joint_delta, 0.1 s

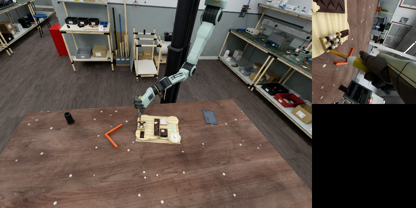R joints 92 21 81 -33 -39 -45, -65 -716 950, -83 -41 -38, 48 -88 -8, 0, tips 80 114 95, 28 40 85, 7 38 69, -16 37 60. Torso joints 686. Base. Camera 407 -1215 1592, -37 64 -68, 82 57 9

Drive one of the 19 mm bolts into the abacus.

R501499500503500500500t499500501i500500497m500504499r500505498 B500500500
